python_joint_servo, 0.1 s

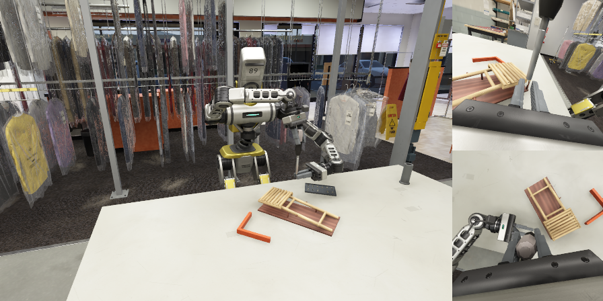R joints 117 2 -98 80 100 -74 53, 478 99 287, 34 17 -92, 42 -91 -1, 27. L joints 40 44 -50 80 -39 65 -92, 470 105 111, 0 -99 -13, -100 0 0, 14. Torso joints 349. Base. Camera 1436 -471 630, -92 22 -34, 24 97 -2
right.servo_j([2.044, 0.032, -1.708, 1.389, 1.746, -1.299, 0.931])
right.gripper.move(0.027)
left.servo_j([0.690, 0.766, -0.867, 1.395, -0.683, 1.126, -1.612])
left.gripper.move(0.014)
torso.move(0.349)
base.move(0.000, 0.000, 0.000)

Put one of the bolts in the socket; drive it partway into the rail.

right.servo_j([2.045, 0.032, -1.707, 1.389, 1.748, -1.301, 0.931])
right.gripper.move(0.000)
left.servo_j([0.688, 0.773, -0.864, 1.396, -0.680, 1.132, -1.613])
